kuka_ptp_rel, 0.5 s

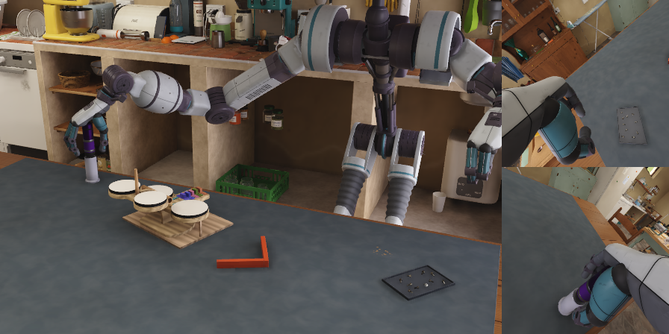R joints 29 52 31 90 34 -80 22, 583 -833 879, 0 0 -100, 72 -69 0, 64, tips 21 16 153, 34 100 155, 8 100 155. L joints 62 57 -10 115 60 -90 18, 692 400 1033, 0 0 -100, -98 18 0, 12, tips 24 -35 133, 26 -81 135, 9 -55 93. Torso joints 417. Base. Camera 2017 472 1547, -84 -41 -37, -44 90 0

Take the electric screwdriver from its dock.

R: PTP_REL {A1 0.04, A2 0.08, A3 0.05, A4 -0.10, A5 0.07, A6 -0.01, A7 -0.08}
R: GRIP(46.6)
R: SET_thumb({thumb_x -0.1, thumb_y 9.0, thumb_z 0.0})
R: SET_index({index_x -0.1, index_y -9.7, index_z 0.0})
R: SET_middle({middle_x 0.7, middle_y -9.8, middle_z 0.0})
L: GRIP(11.5)
